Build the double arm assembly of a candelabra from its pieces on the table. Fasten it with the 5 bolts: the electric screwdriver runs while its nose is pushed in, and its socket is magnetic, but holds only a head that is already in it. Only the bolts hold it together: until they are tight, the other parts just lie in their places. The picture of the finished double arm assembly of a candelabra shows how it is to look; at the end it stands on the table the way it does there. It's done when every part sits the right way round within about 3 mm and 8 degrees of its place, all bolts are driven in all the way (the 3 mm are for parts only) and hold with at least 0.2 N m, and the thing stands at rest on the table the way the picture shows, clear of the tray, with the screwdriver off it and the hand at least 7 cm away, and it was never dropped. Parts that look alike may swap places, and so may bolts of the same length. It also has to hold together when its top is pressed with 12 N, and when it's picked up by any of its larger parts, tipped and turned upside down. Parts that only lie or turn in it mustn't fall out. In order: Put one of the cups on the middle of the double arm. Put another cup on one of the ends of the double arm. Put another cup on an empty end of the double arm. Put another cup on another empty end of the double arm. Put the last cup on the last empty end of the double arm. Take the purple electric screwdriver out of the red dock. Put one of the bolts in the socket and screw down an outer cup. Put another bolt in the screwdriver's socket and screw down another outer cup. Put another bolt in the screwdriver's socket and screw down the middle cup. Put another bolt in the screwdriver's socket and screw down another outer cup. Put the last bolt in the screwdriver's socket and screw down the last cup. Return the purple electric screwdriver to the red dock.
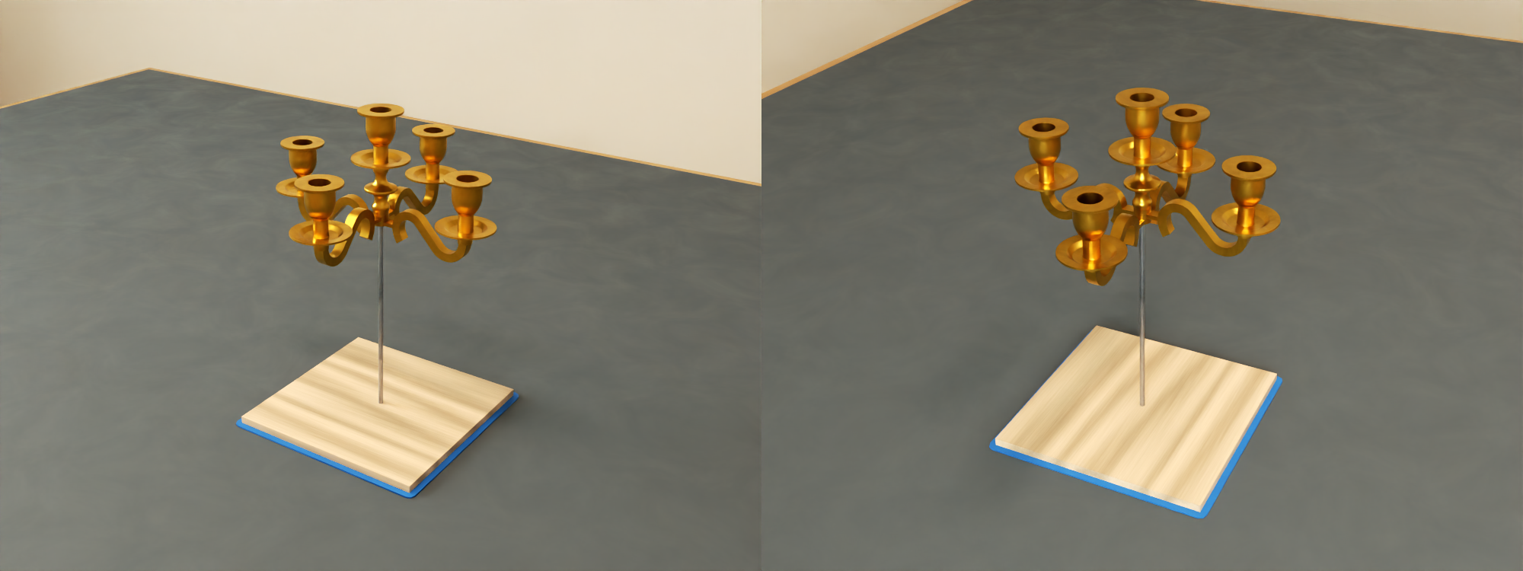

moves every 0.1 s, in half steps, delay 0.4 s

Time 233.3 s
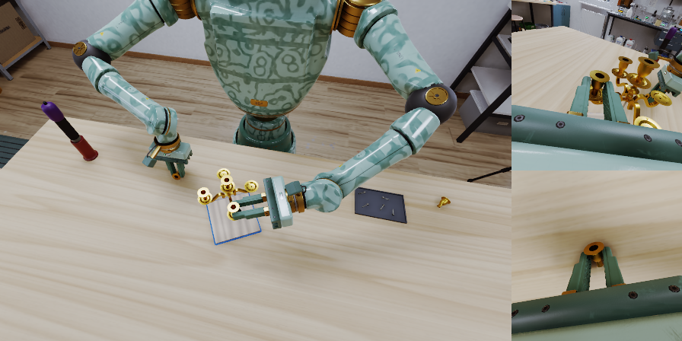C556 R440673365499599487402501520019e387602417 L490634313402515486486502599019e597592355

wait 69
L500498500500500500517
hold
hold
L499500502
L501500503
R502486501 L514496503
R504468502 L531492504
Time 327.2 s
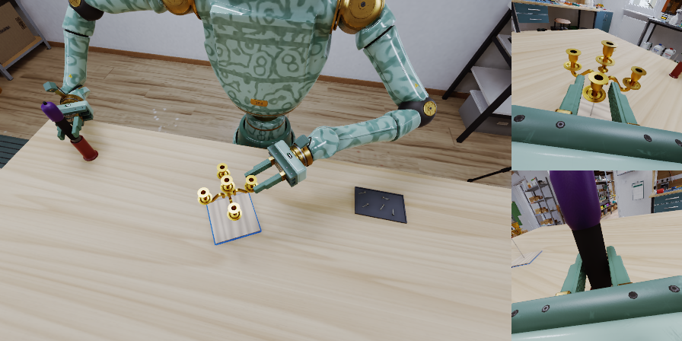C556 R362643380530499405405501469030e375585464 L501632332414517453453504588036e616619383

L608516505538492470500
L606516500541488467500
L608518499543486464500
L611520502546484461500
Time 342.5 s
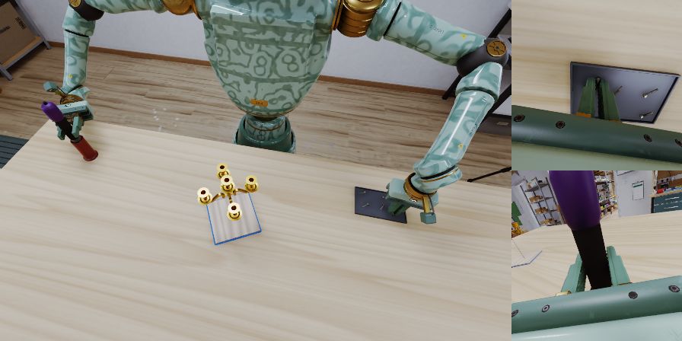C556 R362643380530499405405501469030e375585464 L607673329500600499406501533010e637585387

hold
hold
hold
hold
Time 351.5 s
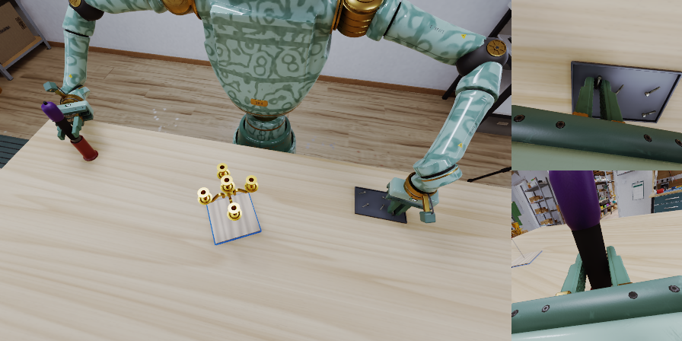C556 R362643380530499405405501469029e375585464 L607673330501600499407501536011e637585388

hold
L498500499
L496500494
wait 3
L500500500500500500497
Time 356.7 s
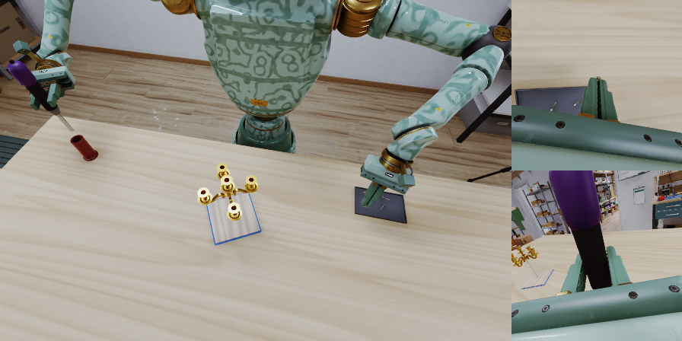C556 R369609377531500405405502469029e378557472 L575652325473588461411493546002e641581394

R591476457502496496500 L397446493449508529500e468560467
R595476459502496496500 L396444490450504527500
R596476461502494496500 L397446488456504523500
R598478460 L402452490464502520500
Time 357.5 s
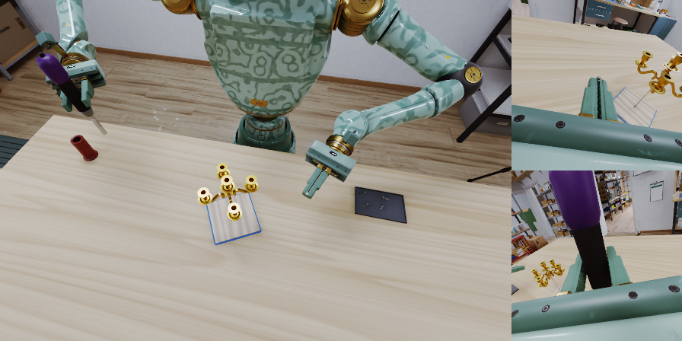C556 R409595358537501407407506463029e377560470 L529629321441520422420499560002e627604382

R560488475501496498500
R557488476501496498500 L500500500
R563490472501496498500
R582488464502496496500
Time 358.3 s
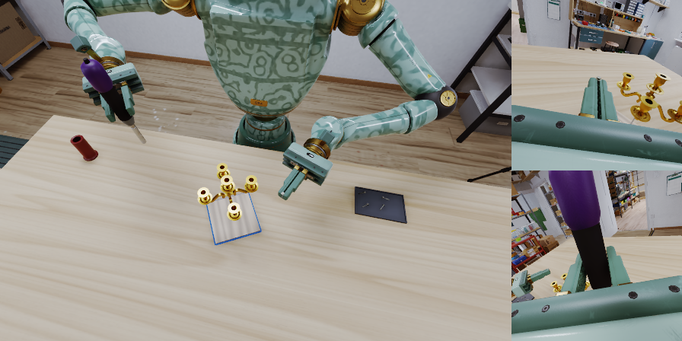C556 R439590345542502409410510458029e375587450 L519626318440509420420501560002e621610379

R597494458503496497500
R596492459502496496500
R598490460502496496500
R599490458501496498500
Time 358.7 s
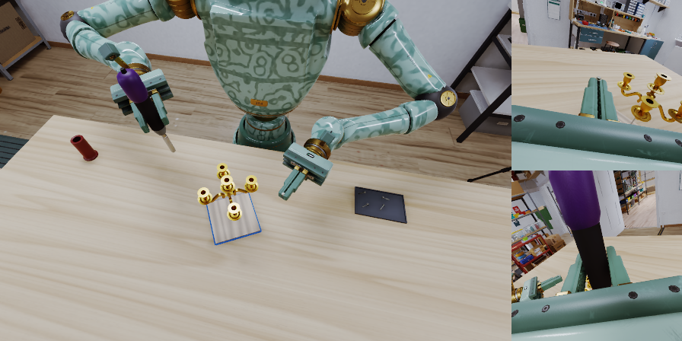C556 R458589336546503411412512455029e378593433 L519626318440509420420501560002e621610379

R599494458503496499500
R599496458503496497500
R598498460502496496500
R596500459501496498500
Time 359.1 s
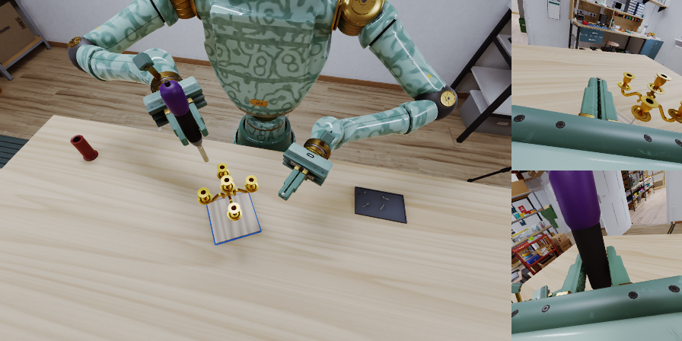C556 R478587328549503413413515452029e390598411 L519626318440509420420501560002e621610379

R594504456501498498500
R590510455501498498500
R576516462
R546522478501500498500
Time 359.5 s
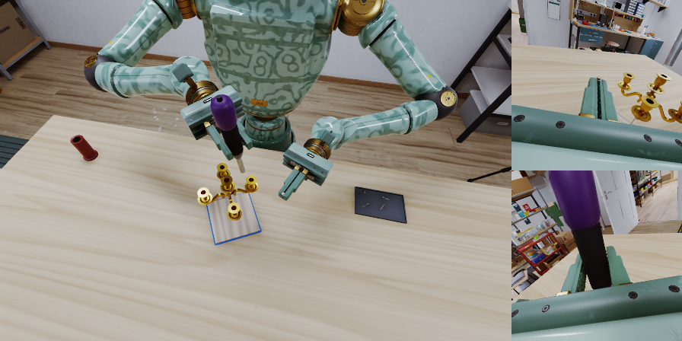C556 R499587319552504415415517450029e407600394 L519626318440509420420501560002e621610379

R518522492
R503512499
R502502501
hold
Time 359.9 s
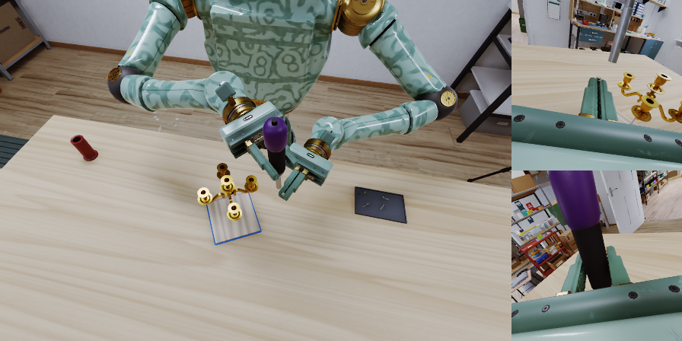C556 R518589309553505416417518448029e424601384 L519626318440509420420501560002e621610379

hold
hold
hold
hold
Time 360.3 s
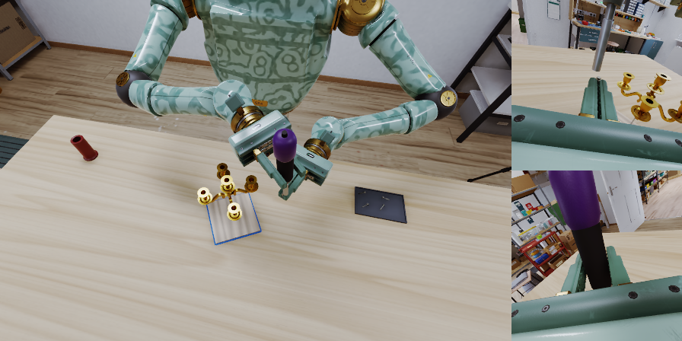C556 R520592308553505415416519448029e427604384 L519626318440509420420501560002e621610379

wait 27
R499498502
R492502503
R487506505501498503500
R491506505
R497504503
R500504500
R500504500
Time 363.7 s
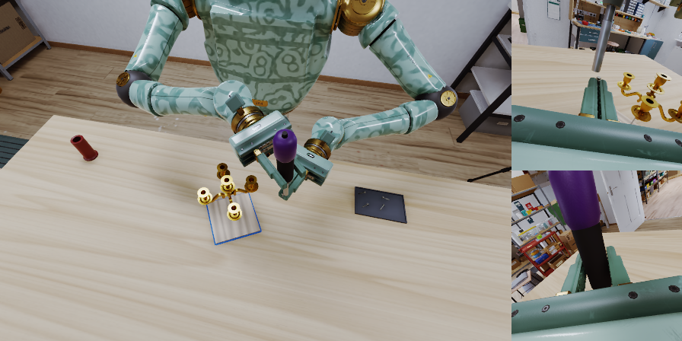C556 R519593308553505416416519448029e425604385 L519626318440509420420501560002e621610379

R501502503
R502500505
hold
R502500505
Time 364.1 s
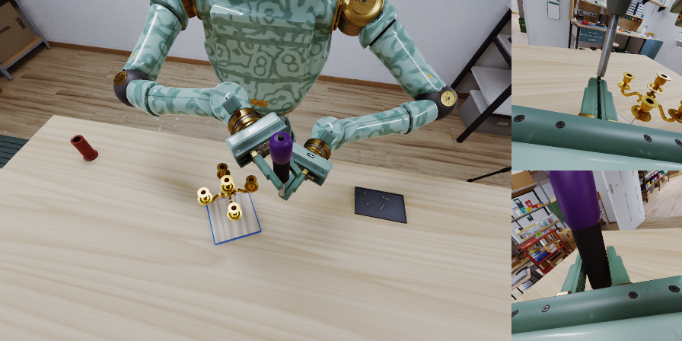C556 R519594309554506416417519448029e425604385 L519626318440509420420501560002e621610379

R502500505
R503500508499500502500
R506498511493500506500
R511496515487500510500
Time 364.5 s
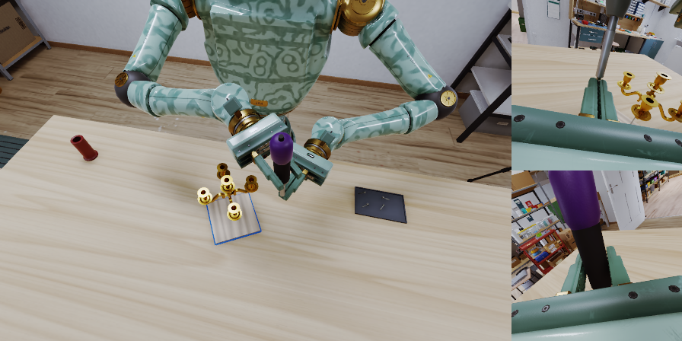C556 R519595309554506416417519448029e425604385 L519626318440510421420501560002e621610379

R512496518484500513500
R512496518484500513500
R509500515489500511500
R506504511493500508500
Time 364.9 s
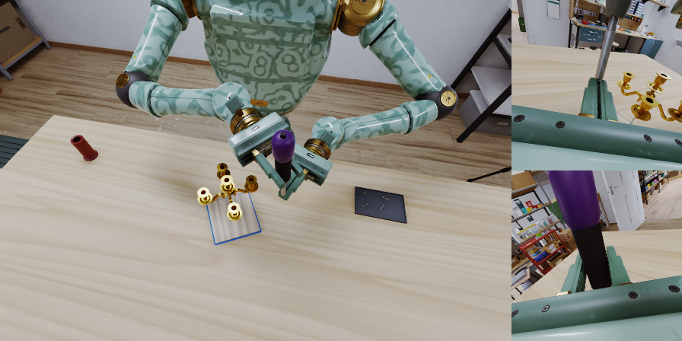C556 R520595310554504416416515447029e426606386 L519626318440510421420501560002e621610379

R504506506
R501506503499500502500
R499506502
R499506502
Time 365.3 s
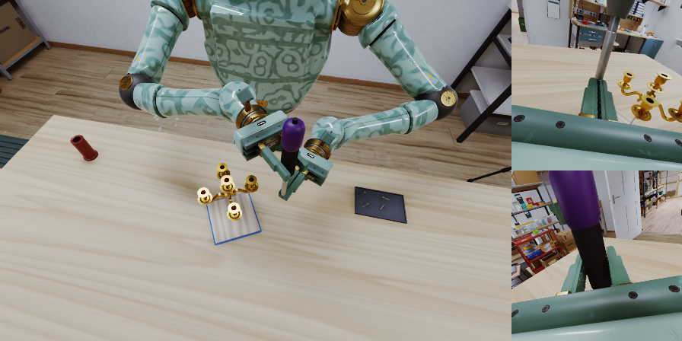C556 R522594313553499415415503447029e427607386 L519626318440510421420501560002e621610379

hold
R499504502
hold
R499504502
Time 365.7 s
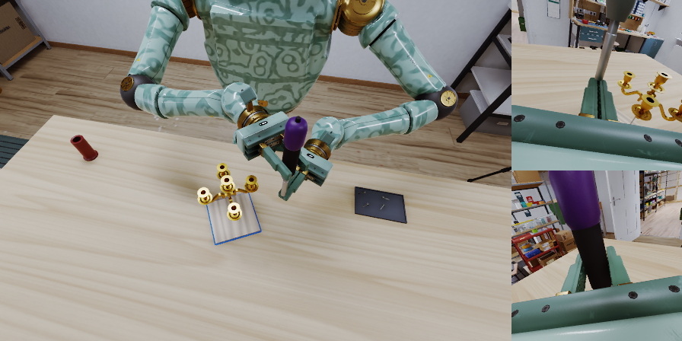C556 R523595314553498415415501447029e427608386 L519626318440510421420501560001e621610379

hold
hold
R501500503 L500494500499500502490
R501494503
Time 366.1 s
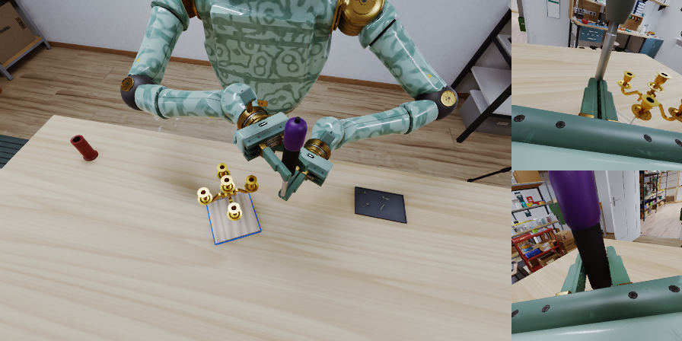C556 R523595314553498415415500447029e427608386 L519626318440510421420501560002e621610379

R501492503
R502494505
L500498500
R499498502500500500500 L499500502500500500500
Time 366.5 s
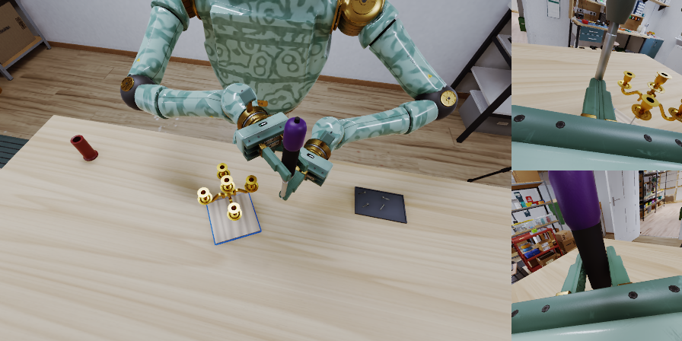C556 R523595314553499415415500447029e427607386 L519626318440510421420501561000e621610379

hold
hold
hold
hold
hold
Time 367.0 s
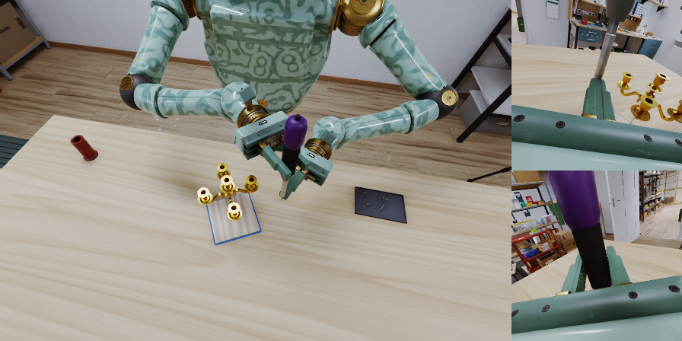C556 R522594314553498415415499447029e427607386 L519626318439510421421501561000e621609379

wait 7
L500498500500500500528
hold
hold
hold
R499492502
R499482502
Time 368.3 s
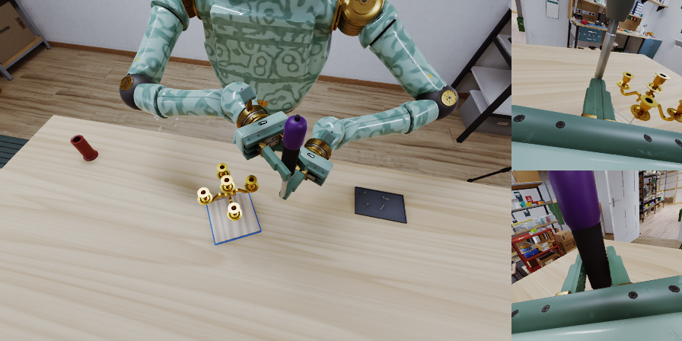C556 R522594314553498415415499447029e427607386 L519626318439510421421501561003e621609379

R493466506
R485452511 L501498503
R469456524
R451480536501500498500 L500494504
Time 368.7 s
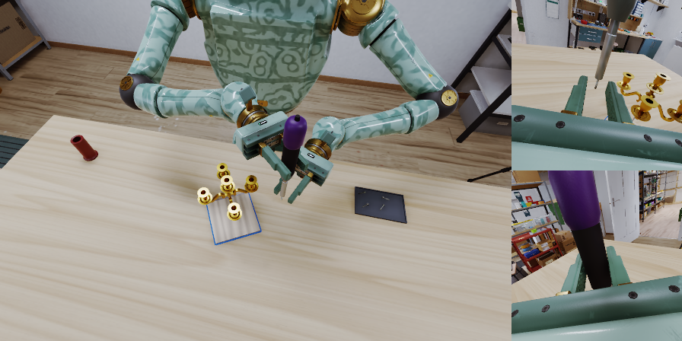C556 R522594314553498415415500447029e427607386 L519626318439510421421501561028e621609379

R439504544 L502488505
R439520544501500498500 L505482509
R452526539 L507478509500500500494
R469524528 L508476507
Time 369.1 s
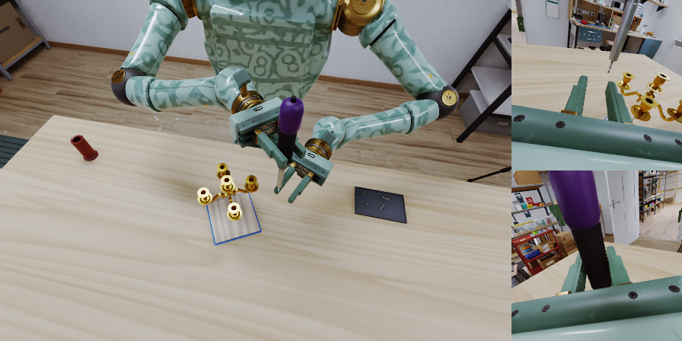C556 R519586316553498415415499447029e423602385 L519626318439510421421501561028e621609379

R485520515502498501500 L506478507500500500494
R495514507 L504484506
R499506502500500500500 L503492503500500500494
R499502502 L501496503
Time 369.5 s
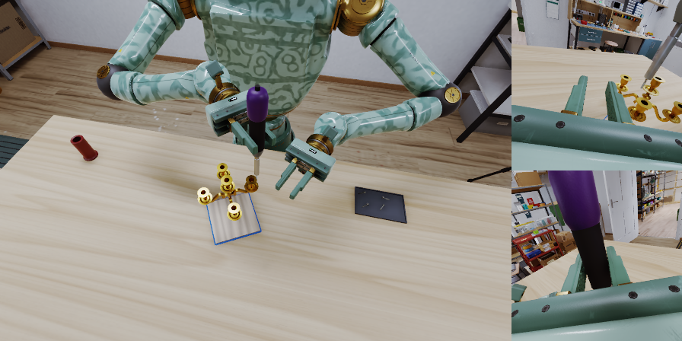C556 R506590326553498415415501447029e409606395 L520622320439510421421501561022e623607379

hold
hold
hold
hold
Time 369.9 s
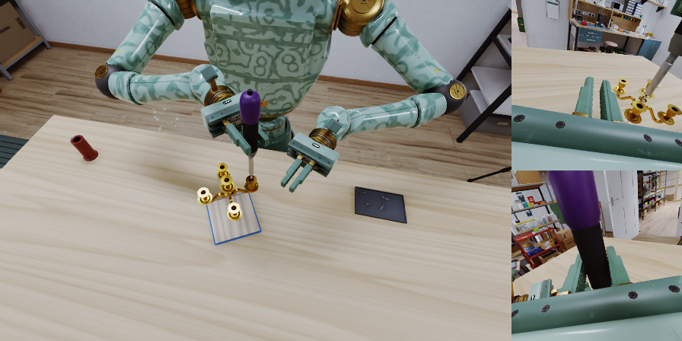C556 R505593327554499416416501446029e408606396 L521620320439510421421501561011e624606379

L500500500500500500503
hold
L501498503500500500496
L501498503
hold
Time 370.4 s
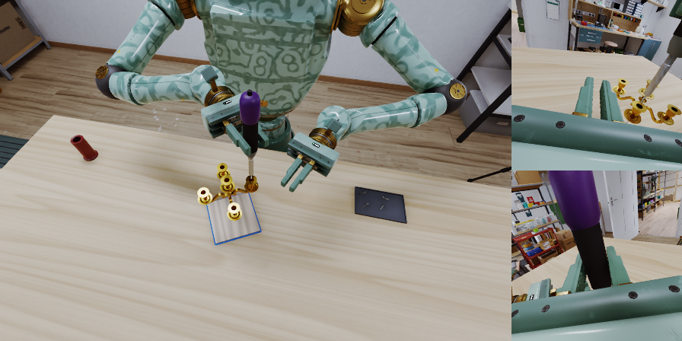C556 R505593327553499415415501447029e408607396 L521619321439510421421501561011e624606379

hold
hold
hold
hold
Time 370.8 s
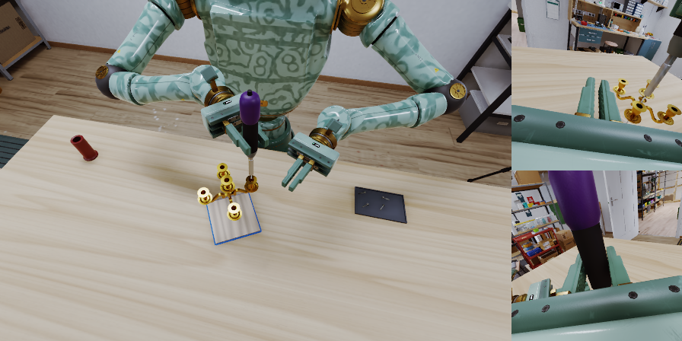C556 R505593327553499415415501447029e408607396 L521619321439510421421501561008e624606379

hold
hold
hold
hold
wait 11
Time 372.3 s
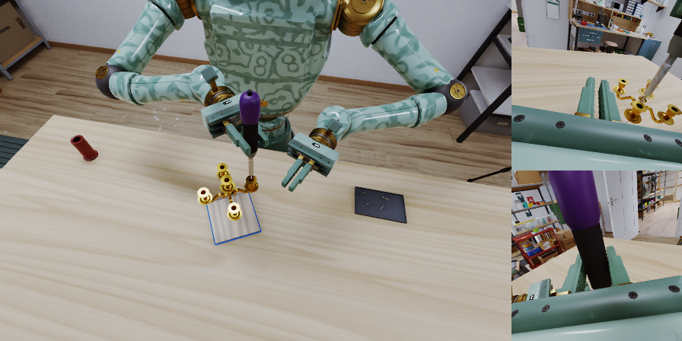C556 R505593327553499415415501447029e408607396 L521619321439510421421501561008e624606379

hold
hold
hold
hold
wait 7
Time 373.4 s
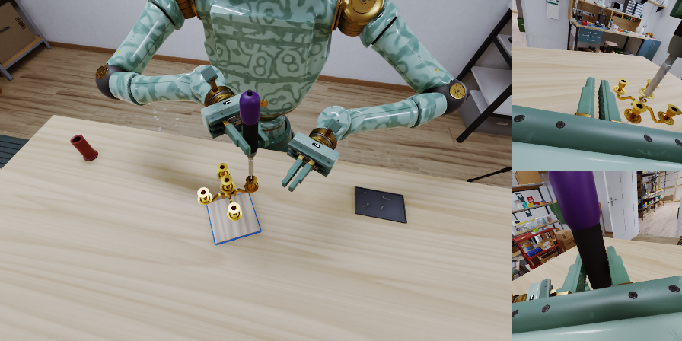C556 R505593327553499415415501447029e408607396 L521619321439510421421501561008e624606379

hold
hold
hold
hold
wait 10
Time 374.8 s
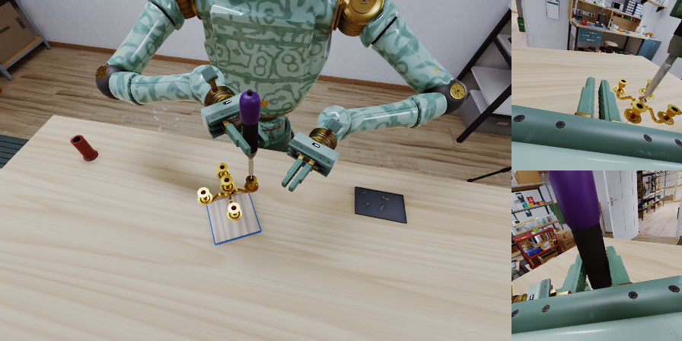C556 R505593327553499415415501447029e408607396 L521619321439510421421501561008e624606379

hold
hold
hold
hold
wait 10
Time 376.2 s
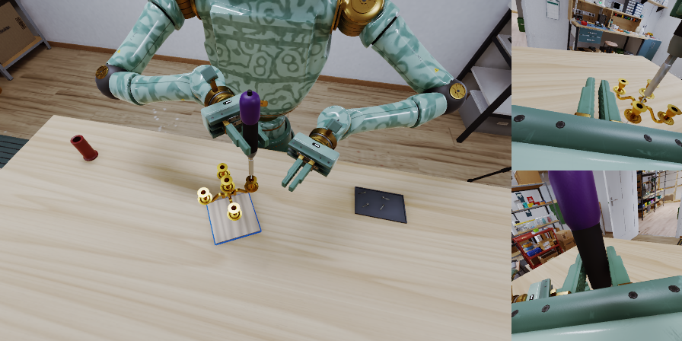C556 R505593327553499415415501447029e408607396 L521619321439510421421501561008e624606379

hold
hold
hold
hold
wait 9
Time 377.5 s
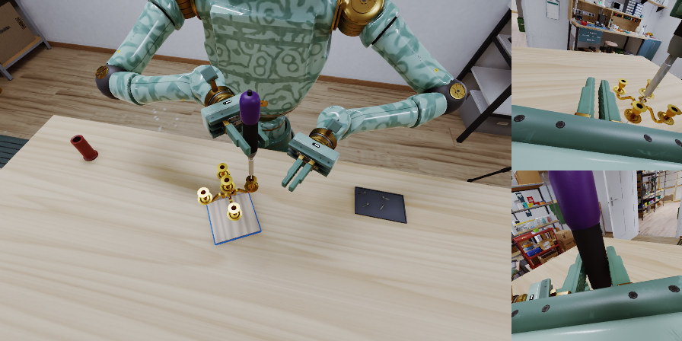C556 R505593327553499415415501447029e408607396 L521619321439510421421501561008e624606379

hold
hold
hold
hold
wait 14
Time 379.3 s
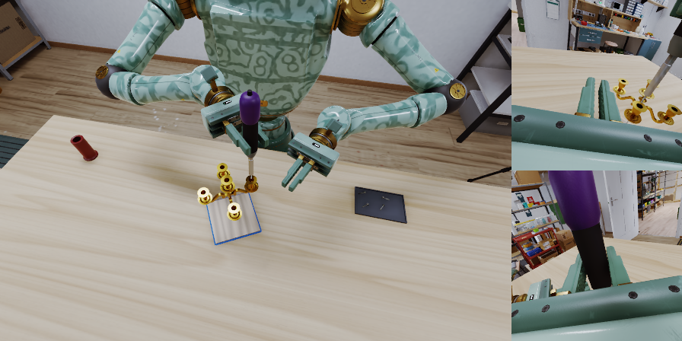C556 R505593327553499415415501447029e408607396 L521619321439510421421501561008e624606379

hold
hold
hold
hold
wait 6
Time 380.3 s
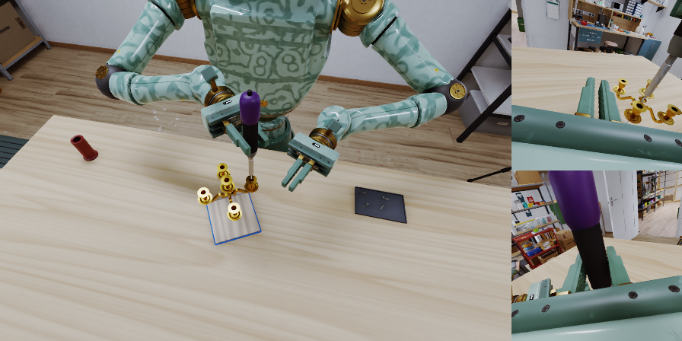C556 R505593327553499415415501447029e408607396 L521619321439510421421501561008e624606379

hold
hold
hold
hold
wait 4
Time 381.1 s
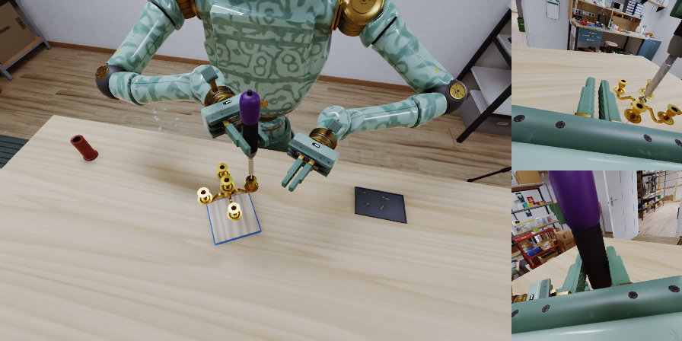C556 R505593327553499415415501447029e408607396 L521619321439510421421501561008e624606379

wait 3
R499502502
R498508504
R499512502
R501514503
R501516503
R501516503
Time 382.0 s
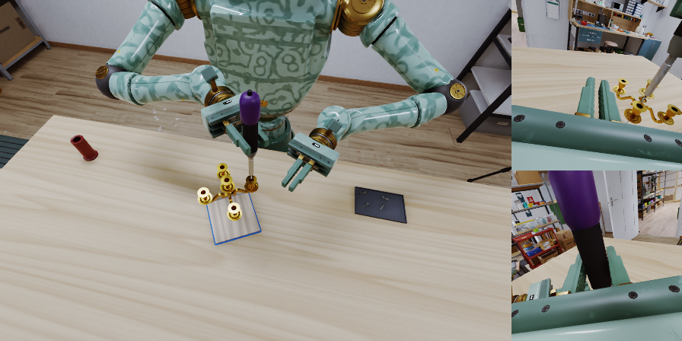C556 R505593327553499415415501447029e408607396 L521619321439510421421501561008e624606379

R500514500
R500510500
R499504502
R499502502
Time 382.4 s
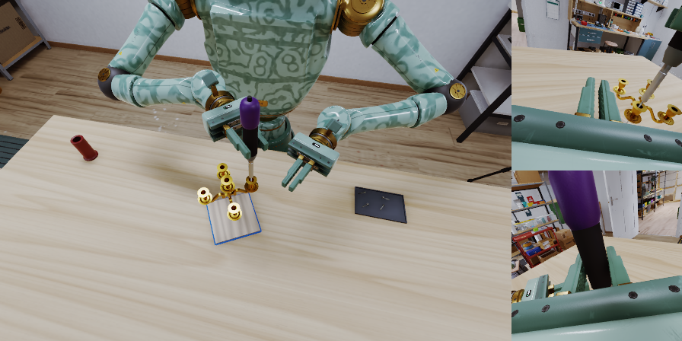C556 R505597327553499415415501447029e408609398 L521619321439510421421501561008e624606379

hold
R501500503
R501500503
hold
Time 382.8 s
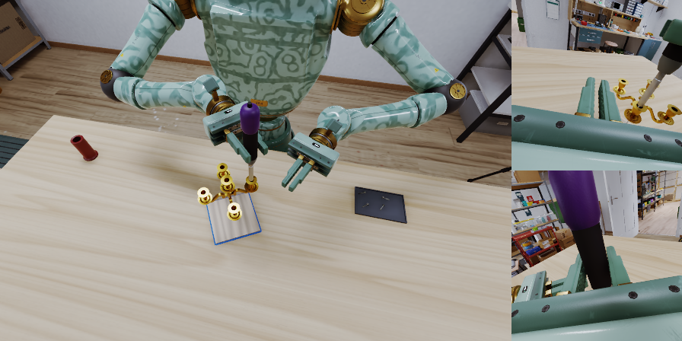C556 R504599327553499415415501447029e408611399 L521619321439510421421501561008e624606379

R500502500
hold
hold
hold
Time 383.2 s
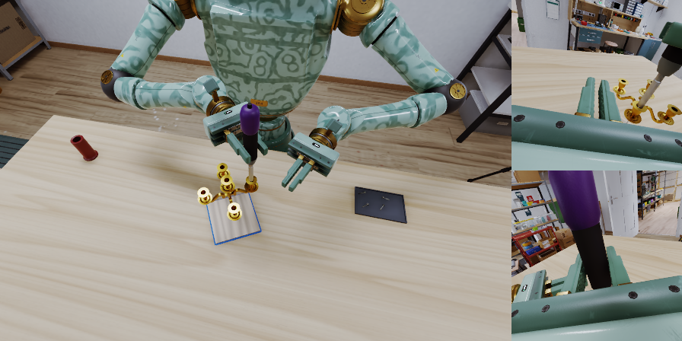C556 R504600327553499415415501447029e408611399 L521619321439510421421501561008e624606379

hold
hold
L500498500
hold
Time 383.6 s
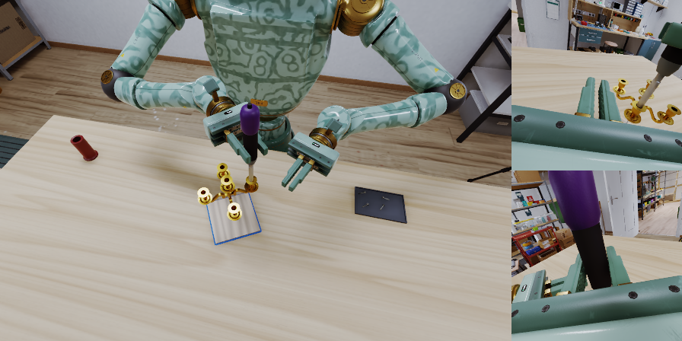C556 R505600327553499415415501447029e408611399 L521619321439510421421501561008e624606379

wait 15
R502498501
R505496504
R505496504
R503500503
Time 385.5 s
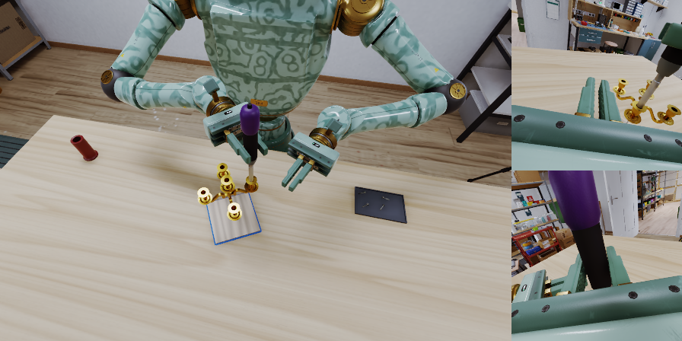C556 R505600327553499416416501447029e408611399 L521619321439510421421501561008e624606379

R501500503
R498500504
R497500503
R495502502
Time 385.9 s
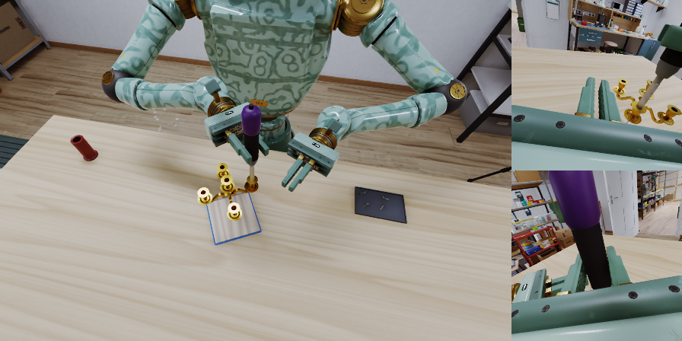C556 R505600327553499415415501447029e409612399 L521619320439510421421501561008e624605379

R496502500
R496500500
R496500498
R496500498
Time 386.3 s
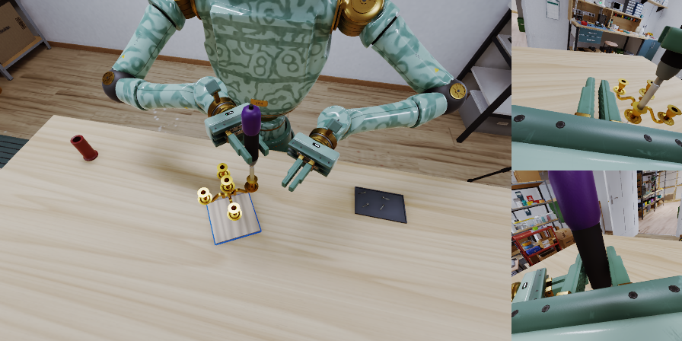C556 R505601328553499415415501447029e409612399 L521619320439510421421501561008e624605379

R499500497
R503500499
R504500500
R506502500
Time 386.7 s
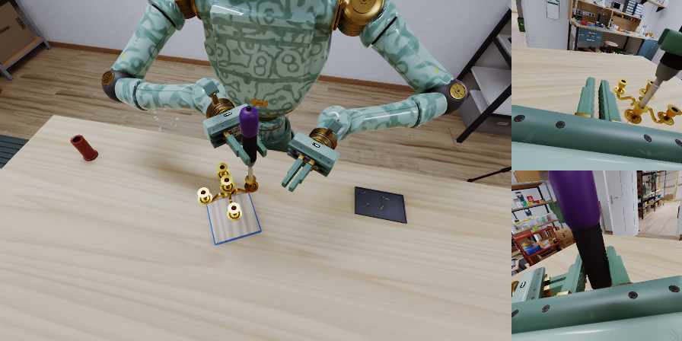C556 R504601327553499416416501447029e408612400 L521619320439510421421501561008e624605379

R506502502
R505500504
R503500503
R502500505
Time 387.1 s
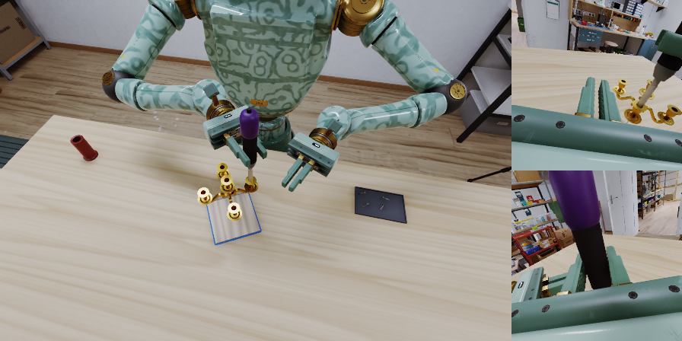C556 R504602327553499415415501447029e408612400 L521619320439510421421501561008e624605379

R500502504
R499502502
hold
hold
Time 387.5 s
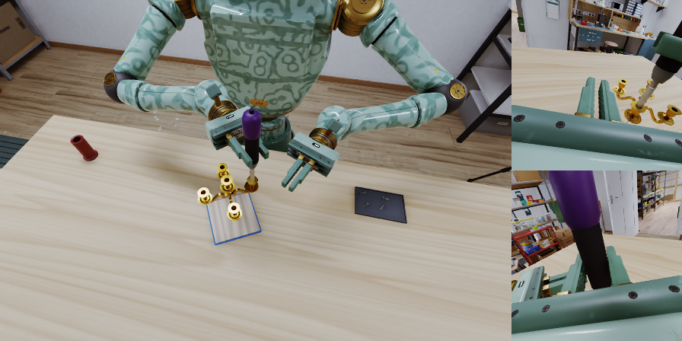C556 R505603327553499415415500447029e409613400 L521619321439510421421501561008e624605379

hold
hold
hold
hold
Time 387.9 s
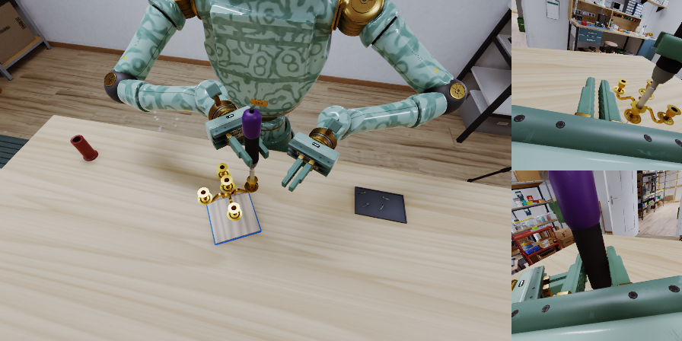C556 R505603327553498415415500447029e409613400 L521619321439510421421501561008e624605379

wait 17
R499500502
R497500501
hold
R497500501
